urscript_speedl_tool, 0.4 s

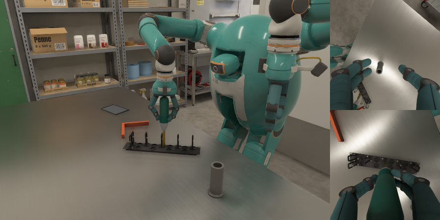R -12 356 853, -5 100 0, 100 5 2, 26, tips 0 -22 145, 12 21 146, -12 21 146. L 240 217 503, 0 100 0, -48 1 -88, 60, tips 0 39 146, 12 -38 147, -12 -37 147. Base. Camera 1259, -1 36 93, 100 2 0

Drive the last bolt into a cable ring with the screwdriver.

speedl(in_tool([0.000, 0.000, 0.000, 0.00, 0.00, 0.00]), a=5) # right
rq_move(232) # right
set_thumb([0.000, 0.000, 0.000]) # right
set_index([0.000, 0.000, 0.000]) # right
set_middle([0.000, 0.000, 0.000]) # right
speedl(in_tool([0.000, 0.000, 0.000, 0.00, 0.00, 0.00]), a=5) # left
rq_move(133) # left
set_thumb([0.000, 0.000, 0.000]) # left
set_index([0.000, 0.000, 0.000]) # left
set_middle([0.000, 0.000, 0.000]) # left
set_base([0.000, 0.000, 0.000])
